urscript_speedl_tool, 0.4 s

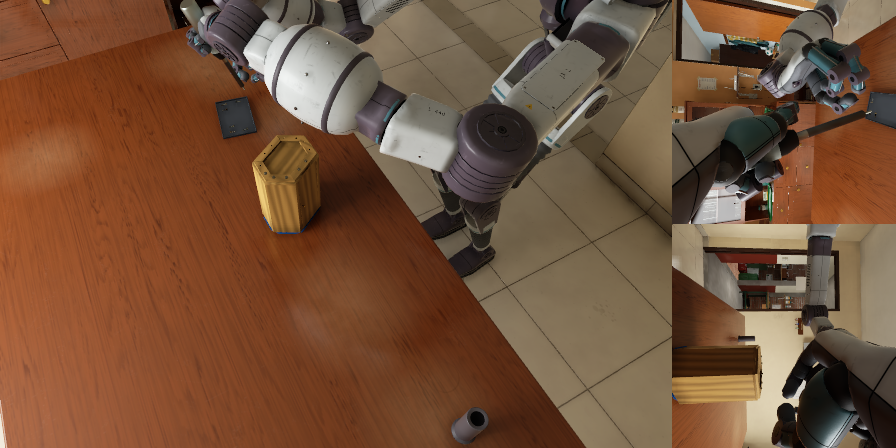R -200 756 895, -27 46 -85, 83 -33 -44, 0, tips 24 43 133, 27 73 135, 9 54 93. L -302 644 842, -76 64 10, -6 7 -100, 0, tips 84 -118 98, 31 -43 86, 7 -40 73. Base. Camera 1008, 0 83 55, 100 -1 0

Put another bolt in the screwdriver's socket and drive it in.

speedl(in_tool([0.004, 0.000, -0.026, 0.31, 0.53, 0.20]), a=5) # right
rq_move(255) # right
set_thumb([0.000, 0.000, 0.000]) # right
set_index([0.000, 0.000, 0.000]) # right
set_middle([0.000, 0.000, 0.000]) # right
speedl(in_tool([0.038, 0.164, -0.091, -0.09, -0.28, 0.14]), a=5) # left
rq_move(255) # left
set_thumb([0.000, 0.000, 0.000]) # left
set_index([0.000, 0.000, 0.000]) # left
set_middle([0.000, 0.000, 0.000]) # left
set_base([0.000, 0.000, 0.000])
